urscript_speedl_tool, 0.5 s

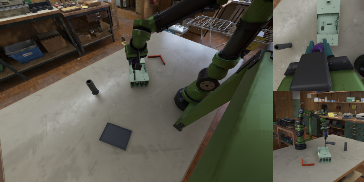R -17 316 432, -16 87 47, 96 3 27, 32. Camera 536, 0 81 58, 100 0 0

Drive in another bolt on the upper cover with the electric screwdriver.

speedl(in_tool([0.009, 0.000, -0.017, 0.00, 0.00, 0.00]), a=5)
rq_move(255)
